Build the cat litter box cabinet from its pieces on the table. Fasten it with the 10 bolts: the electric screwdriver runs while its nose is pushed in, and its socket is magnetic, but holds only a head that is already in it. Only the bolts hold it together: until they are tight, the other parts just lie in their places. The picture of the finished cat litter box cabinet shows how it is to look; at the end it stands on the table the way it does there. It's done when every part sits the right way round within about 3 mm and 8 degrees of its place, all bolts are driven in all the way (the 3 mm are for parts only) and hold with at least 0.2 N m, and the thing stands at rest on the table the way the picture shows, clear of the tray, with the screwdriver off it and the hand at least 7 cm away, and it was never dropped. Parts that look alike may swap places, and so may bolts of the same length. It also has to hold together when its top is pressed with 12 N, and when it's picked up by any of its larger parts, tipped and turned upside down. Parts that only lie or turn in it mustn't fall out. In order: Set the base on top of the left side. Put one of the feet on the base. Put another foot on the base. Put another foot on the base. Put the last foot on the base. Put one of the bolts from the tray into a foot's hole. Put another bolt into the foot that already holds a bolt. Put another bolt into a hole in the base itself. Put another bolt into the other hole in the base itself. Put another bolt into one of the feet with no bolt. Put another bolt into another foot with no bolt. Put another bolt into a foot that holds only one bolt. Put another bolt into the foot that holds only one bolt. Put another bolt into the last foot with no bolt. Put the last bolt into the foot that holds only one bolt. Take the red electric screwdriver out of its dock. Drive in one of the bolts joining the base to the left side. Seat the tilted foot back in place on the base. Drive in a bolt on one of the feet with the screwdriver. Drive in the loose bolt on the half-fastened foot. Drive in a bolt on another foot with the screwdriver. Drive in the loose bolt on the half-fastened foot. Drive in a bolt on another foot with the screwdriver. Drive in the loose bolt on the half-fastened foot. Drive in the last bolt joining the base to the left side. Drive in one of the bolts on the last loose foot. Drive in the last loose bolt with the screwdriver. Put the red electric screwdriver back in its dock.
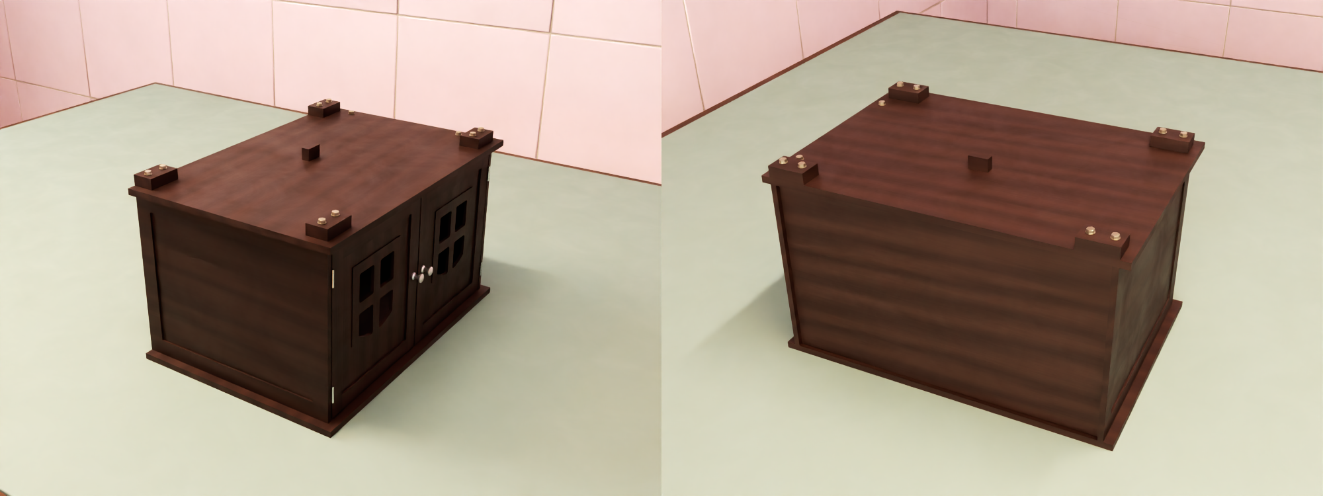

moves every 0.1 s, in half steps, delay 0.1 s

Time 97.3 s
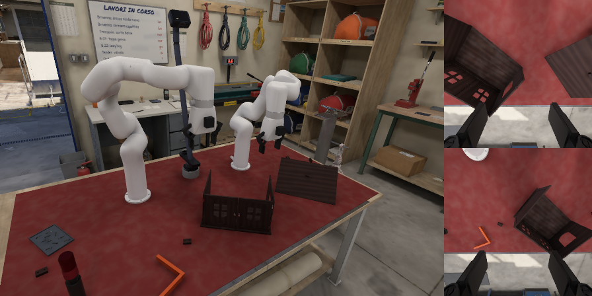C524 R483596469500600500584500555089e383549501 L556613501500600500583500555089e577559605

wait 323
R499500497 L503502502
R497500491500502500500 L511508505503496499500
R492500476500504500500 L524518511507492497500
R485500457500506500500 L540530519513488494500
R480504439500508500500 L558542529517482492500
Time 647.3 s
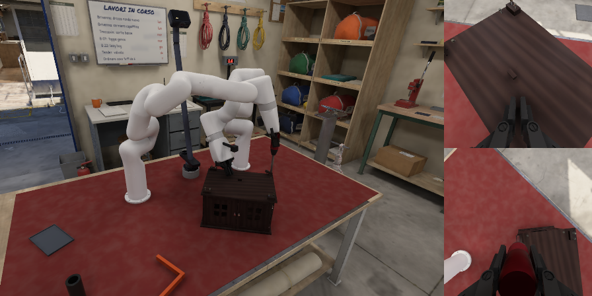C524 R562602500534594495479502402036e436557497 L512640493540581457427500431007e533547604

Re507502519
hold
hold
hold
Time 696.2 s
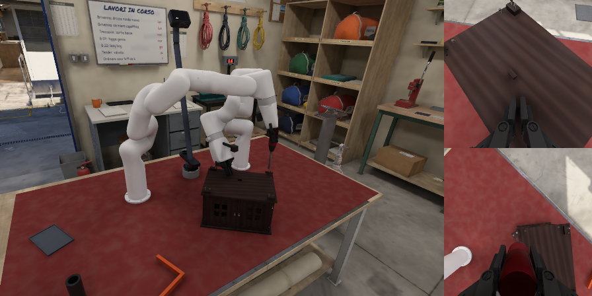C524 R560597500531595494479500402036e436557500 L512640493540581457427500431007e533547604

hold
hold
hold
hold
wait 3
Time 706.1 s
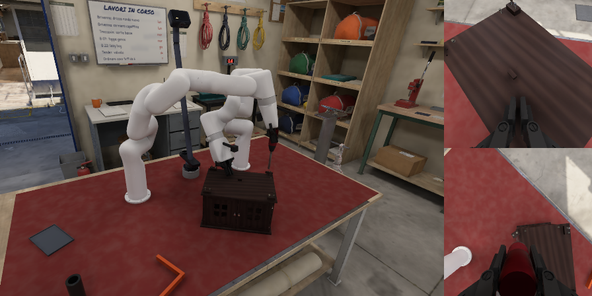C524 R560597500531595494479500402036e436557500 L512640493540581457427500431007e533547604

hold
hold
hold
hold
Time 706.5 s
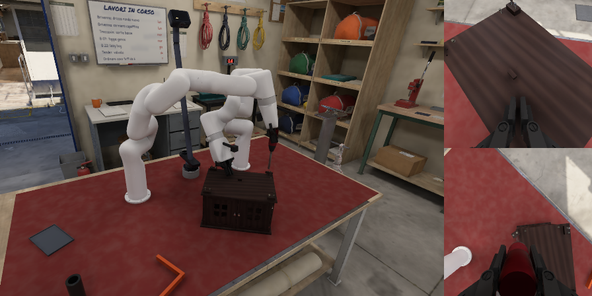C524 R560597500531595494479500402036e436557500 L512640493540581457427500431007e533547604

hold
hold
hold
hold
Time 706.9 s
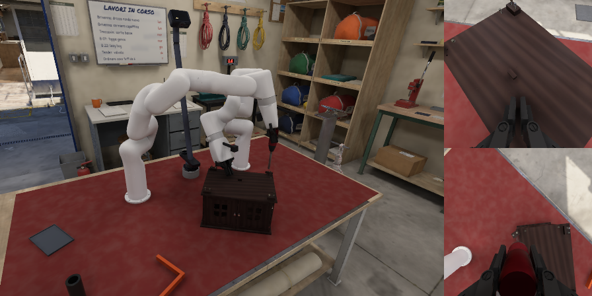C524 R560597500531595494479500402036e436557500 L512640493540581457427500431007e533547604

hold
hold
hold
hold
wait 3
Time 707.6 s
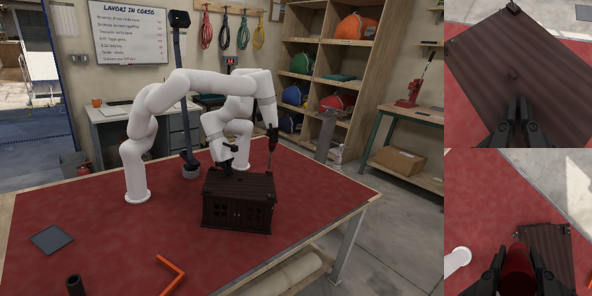C524 R560597500531595494479500402036e436557500 L512640493540581457427500431007e533547604

hold
hold
hold
hold
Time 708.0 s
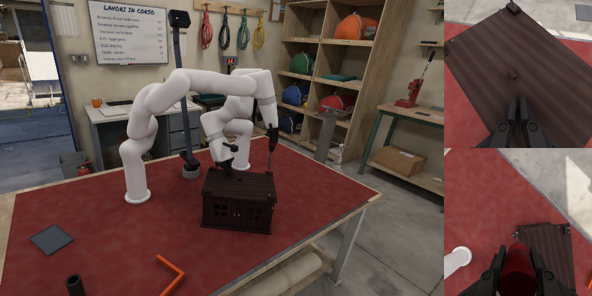C524 R560597500531595494479500402036e436557500 L512640493540581457427500431007e533547604

hold
hold
hold
hold
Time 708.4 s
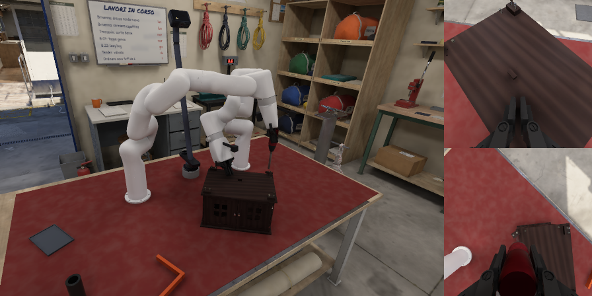C524 R560597500531595494479500402036e436557500 L512640493540581457427500431007e533547604

hold
hold
hold
hold
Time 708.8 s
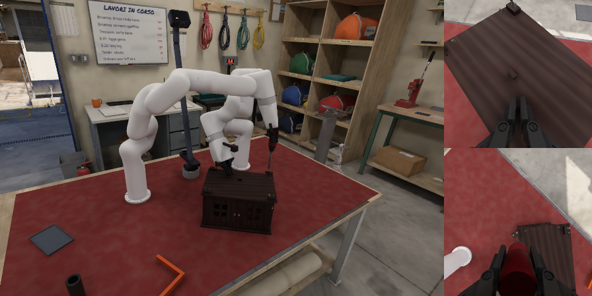C524 R560597500531595494479500402036e436557500 L512640493540581457427500431007e533547604

hold
hold
hold
R500494500
R500490500
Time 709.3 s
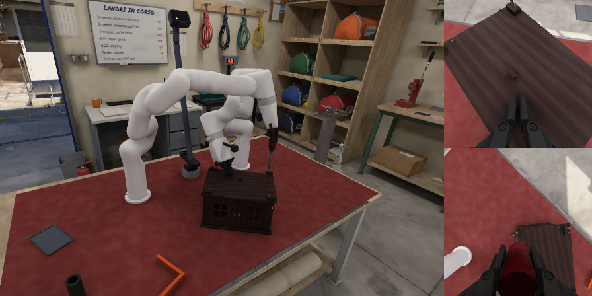C524 R560597500531595494479500402036e436557500 L512640493540581457427500431007e533547604

R501484498
R499482497
R498478489
R495474478
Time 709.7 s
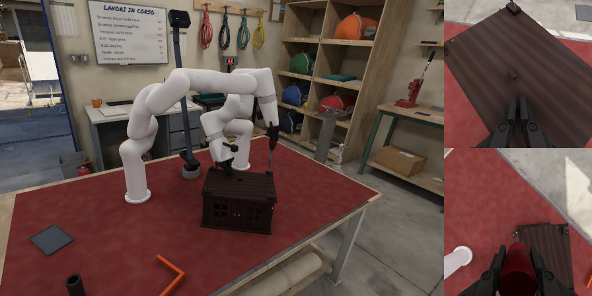C524 R560595500531595494479500402036e436557499 L512640493540581457427500431007e533547604

R490474457
R484482444
R477488430
R472492419
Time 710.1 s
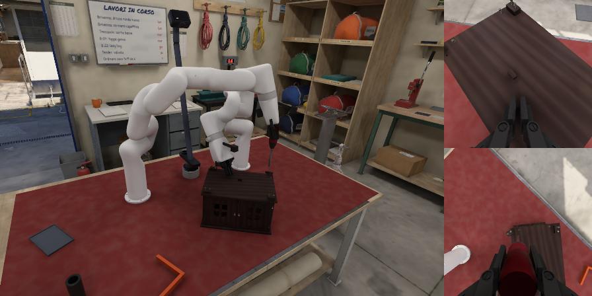C524 R557590491531595493479500402036e434556497 L512640493540581457427500431007e533547604

R465494415
R461498421
R453500430 L504508501
R444498429 L504506501
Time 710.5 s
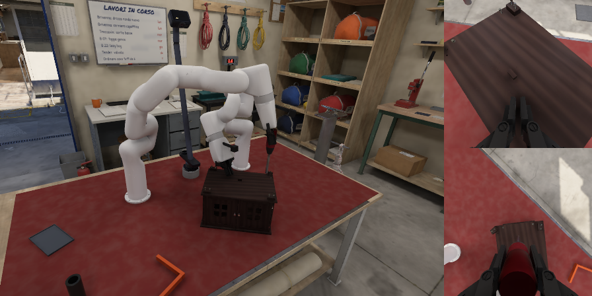C524 R551590476531595494479500402036e429554496 L512640493540581457427500431007e533547604

R433496431 L504504501
R429496441 L504502501
R424496452 L503498499
R422496458 L503492499
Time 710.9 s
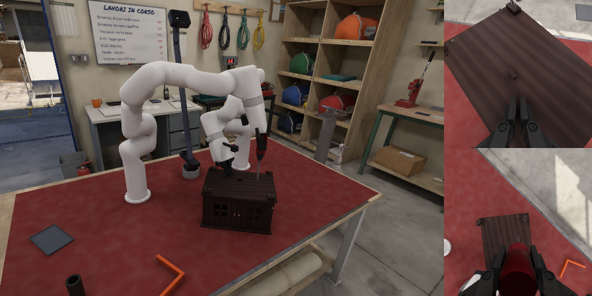C524 R536590461531595493479500402036e415549499 L513640493540581457427500431007e533547604

R418500468 L501482498500502500500
R415500477 L503472499501506498500
R412500488 L512470503507514497500
R414500496 L523472505509524497500
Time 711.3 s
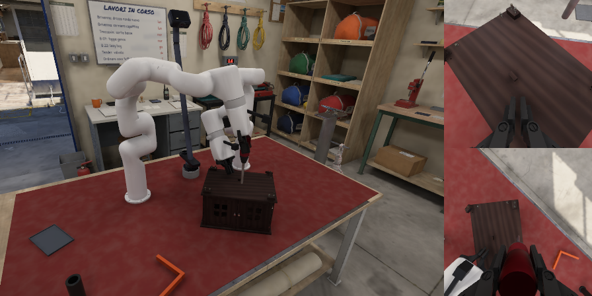C524 R519590455531595493479500402036e403547506 L513636493540581457425501433007e534548608

R413504507 L541482510514538493500
R412504514 L554492516519552489540
R421504517 L562496519522560488500
R436502517e450510529 L561496521519564489500
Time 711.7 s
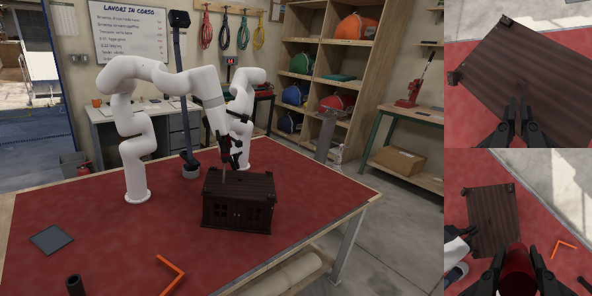C524 R501591457531595493479500402036e390548517 L522632496532584456410513459007e539550618

R454504515 L561498521518566488500
R472500510 L560500518516564487500
R486500507 L560500518513564487500
L557500519512564489500e556528535
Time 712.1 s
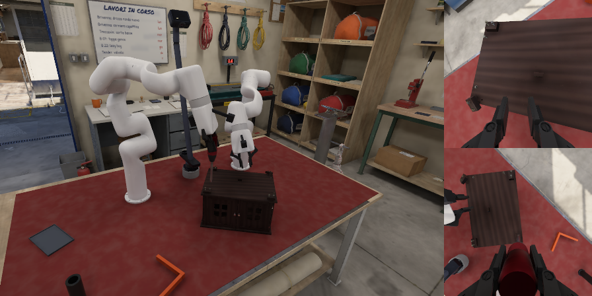C524 R492592459531595493479500402036e384550520 L535632500519587455403524506039e548554627

L562498519511566488500
L563498520509570487500
L565500521505572484500
L565500521503570485500e562550536
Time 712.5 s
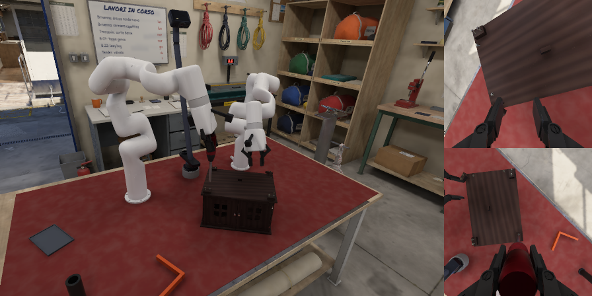C524 R492592460531595493479500402036e384550520 L547632504505589454420530551047e560562635

L556502518502564487500
L549504513499554490500
L532510509500538493500
L524512504499526494500
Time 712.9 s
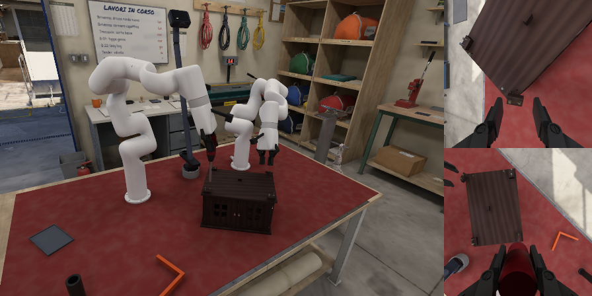C524 R492592460531595493479500402036e384550520 L557632507494589455448536578047e569569639

L514510497501516496500
L506510494
L501506496
hold
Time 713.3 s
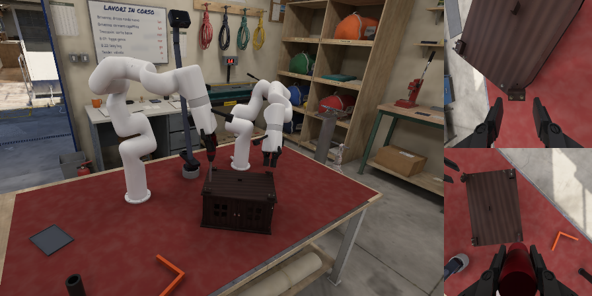C524 R492592460531595493479500402036e384550520 L561635507490589456460537584047e572570638

hold
hold
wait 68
L501502498
L501506496
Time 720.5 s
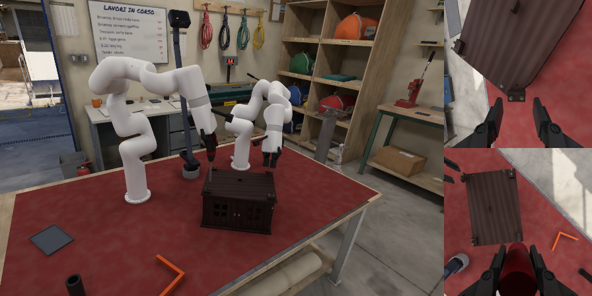C524 R492592460531595493479500402036e384550520 L561635507491589456460537584047e571570638

L501512491502502501500
L502516489
L502516489503502499500
L501516491
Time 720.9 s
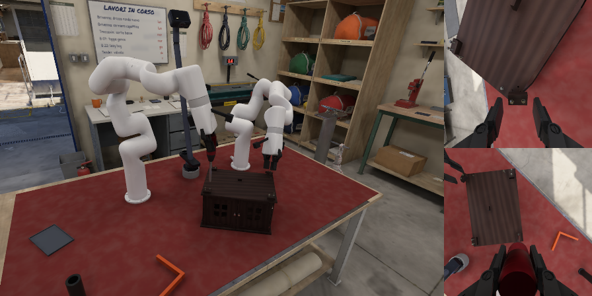C524 R492592460531595493479500402036e384550520 L561638505490590457461536585047e572568634

L500514493500502500500
L498514492
L497510493
L499506497
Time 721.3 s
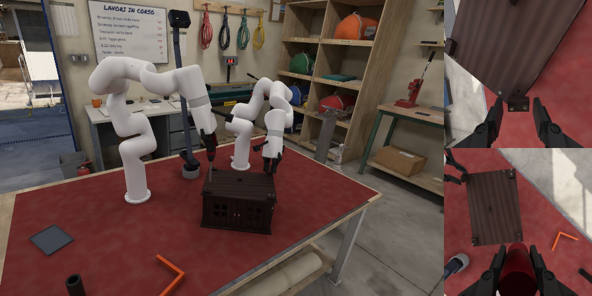C524 R492592460531595493479500402036e384550520 L561641503489590458462535585047e572566631

hold
L500502500
L500500500500500500474
hold
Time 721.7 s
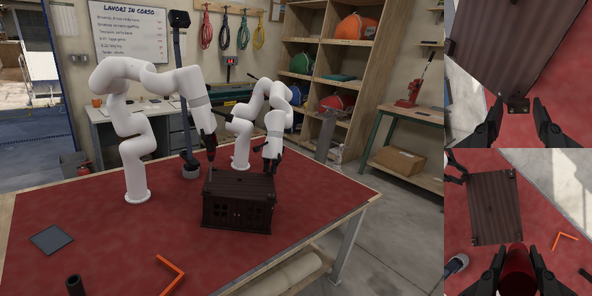C524 R492592460531595493479500402036e384550520 L561641503489590458462536585047e572566631

L500500500
hold
hold
hold
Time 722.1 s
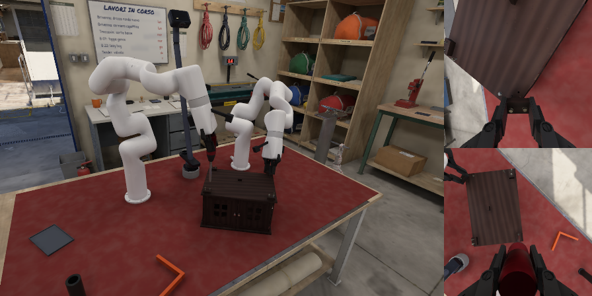C524 R492592460531595493479500402036e384550520 L561641503489590458462536585032e572566631

hold
hold
hold
hold
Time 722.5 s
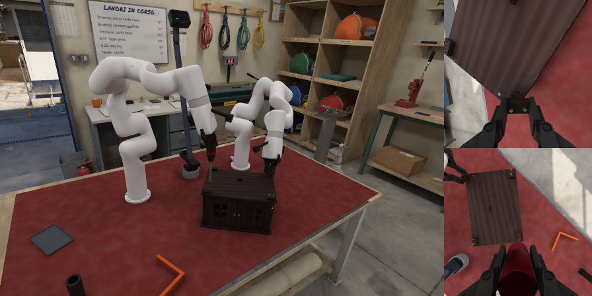C524 R492592460531595493479500402036e384550520 L561641503489590458462536585032e572566631

hold
hold
hold
L500500500
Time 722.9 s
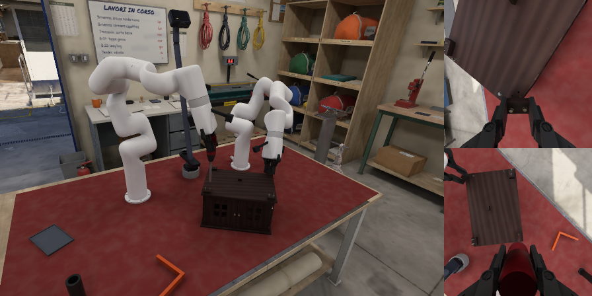C524 R492592460531595493479500402036e384550520 L561641503489590458462536585032e572566631

L499498502
L501494503
L501492503
L502488504
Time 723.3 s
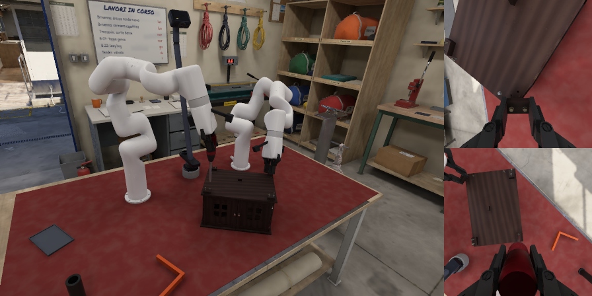C524 R492592460531595493479500402036e384550520 L561640503489590458461536585032e572566632

L499488504
L501488503
L501492503
L502492501
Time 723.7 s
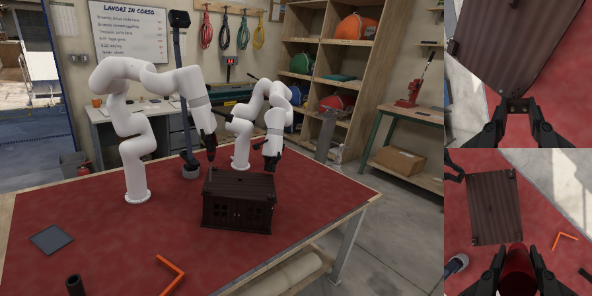C524 R492592460531595493479500402036e384550520 L561638504489590458461536585032e572568634

hold
hold
hold
hold
hold
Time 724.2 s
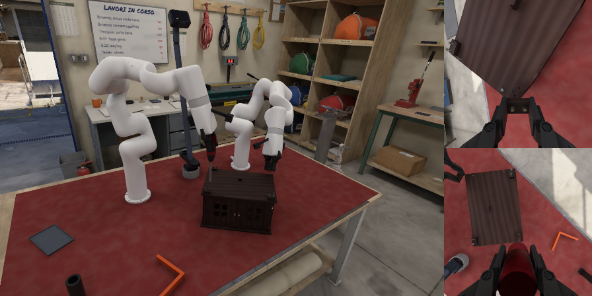C524 R492592460531595493479500402036e384550520 L561638504489590458461536585032e572568634

hold
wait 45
L500500500500498500500
L500498500502494501500
L500498500506486502500
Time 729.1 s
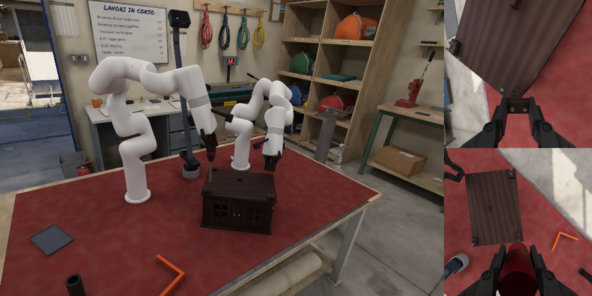C524 R492592460531595493479500402036e384550520 L561638504490590458460535585032e572567634

L499494497511476502500e488482485
L497494498514468504500
L497494498516462505500
L498494496518460505500
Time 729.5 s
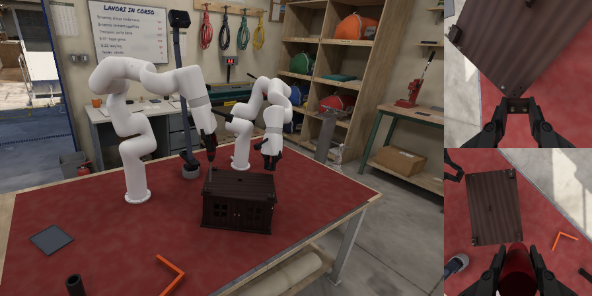C524 R492592460531595493479500402036e384550520 L561637504495593464442527577032e568563630

L497496493520458506500
L497498493520458506500
L496500495518458505500
L496500495518460505500
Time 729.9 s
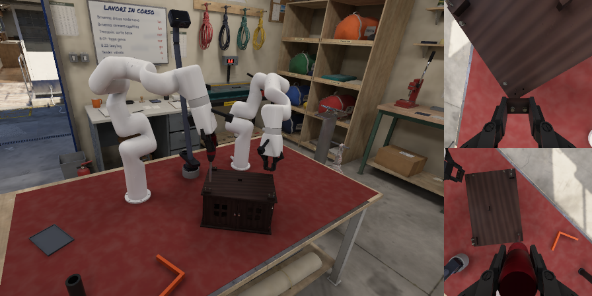C524 R492592460531595493479500402036e384550520 L560636503500597477420514558032e562556621

L496502495518460505500
L496504495518458505500
L495504497518458505500
L497504498517460507500
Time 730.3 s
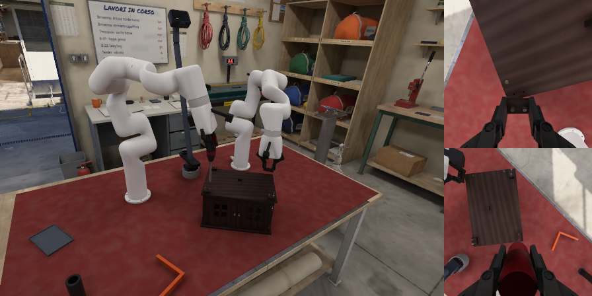C524 R492592460531595493479500402036e384550520 L559637502502599489407506537032e557552614

L497504498516464505500
L497504498514472504500
L497502498509480504500
L499500497506488502500
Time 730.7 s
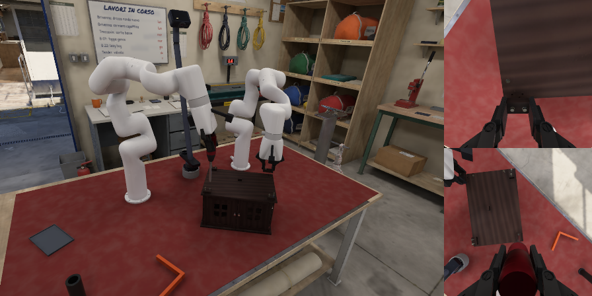C524 R492592460531595493479500402036e384550520 L558637501499600500401499513032e551549604

hold
L500500500
hold
hold
hold
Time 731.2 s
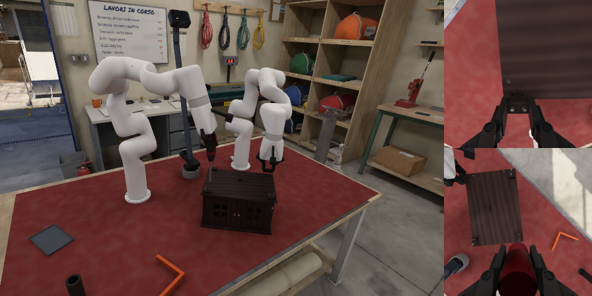C524 R492592460531595493479500402036e384550520 L558638501499600501401499511032e551549603

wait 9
L502502494
L502502489
hold
L499502497
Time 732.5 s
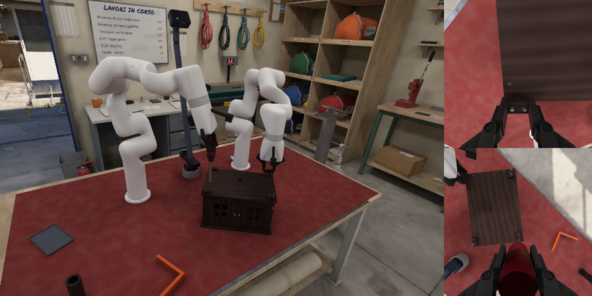C524 R492592460531595493479500402036e384550520 L559638500499600501401499511032e550548602

L500504500e508502503
L500508500
L500508500
L500510500
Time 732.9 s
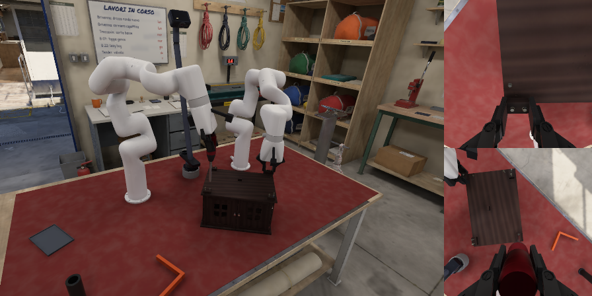C524 R492592460531595493479500402036e384550520 L559639500499600501401499511032e551548601

L500506500
L500506500
hold
hold
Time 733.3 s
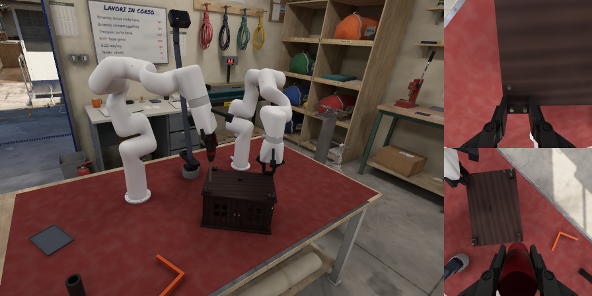C524 R492592460531595493479500402036e384550520 L559640500499600501401499511032e550548601

hold
hold
hold
hold
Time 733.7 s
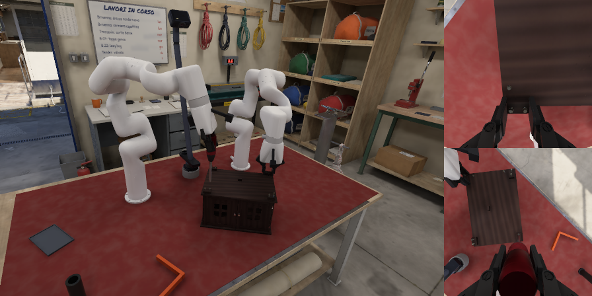C524 R492592460531595493479500402036e384550520 L559640500499600501401499511032e550548601

hold
hold
hold
hold
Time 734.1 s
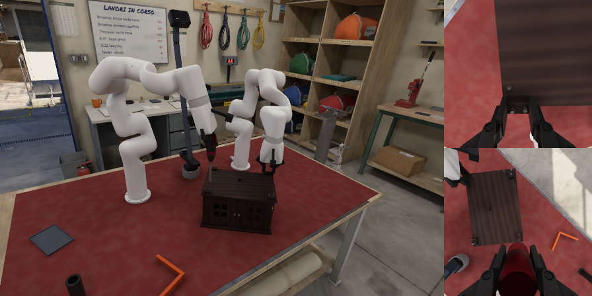C524 R492592460531595493479500402036e384550520 L559640500499600501401499511032e550548601

hold
hold
hold
hold
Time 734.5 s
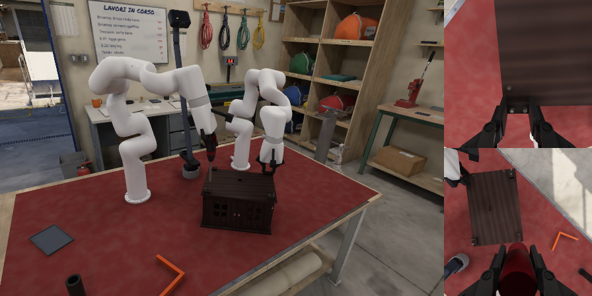C524 R492592460531595493479500402036e384550520 L559640500499600501401499511032e550548601

hold
L500502500
hold
L500504500
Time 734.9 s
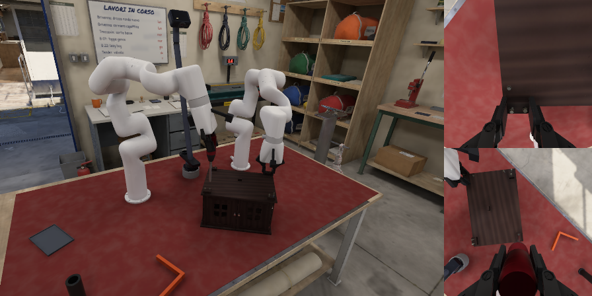C524 R492592460531595493479500402036e384550520 L559640500499600501401499511032e550548601

L498506499
hold
L500506500
hold
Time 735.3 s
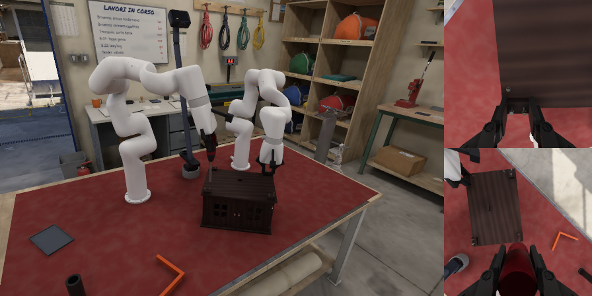C524 R492592460531595493479500402036e384550520 L558641500499600501401499511032e550548601

hold
hold
hold
hold
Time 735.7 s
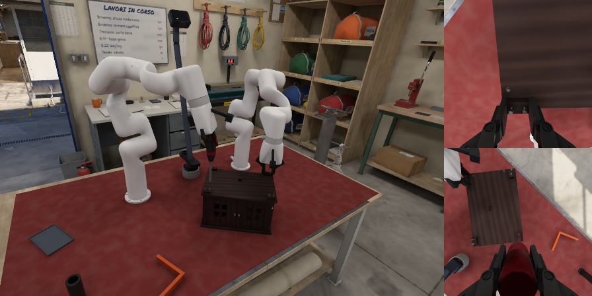C524 R492592460531595493479500402036e384550520 L558641500499600501401499511032e550548601

hold
hold
hold
hold
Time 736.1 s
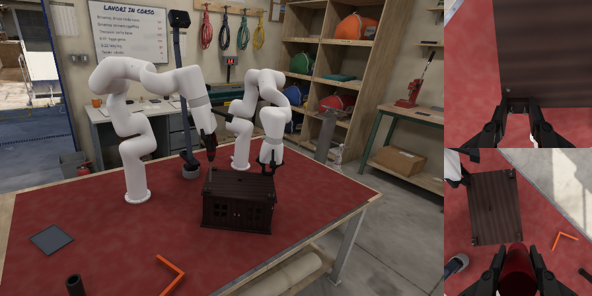C524 R492592460531595493479500402036e384550520 L558641500499600501401499511032e550548601

hold
hold
hold
hold
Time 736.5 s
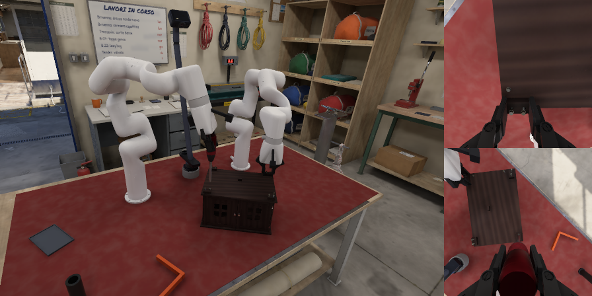C524 R492592460531595493479500402036e384550520 L558641500499600501401499511032e550548601

hold
hold
hold
hold
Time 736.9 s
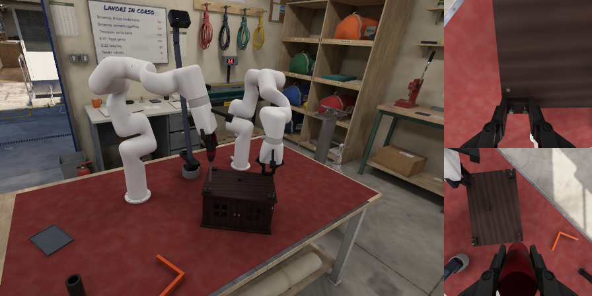C524 R492592460531595493479500402036e384550520 L558641500499600501401499511032e550548601

hold
hold
hold
hold
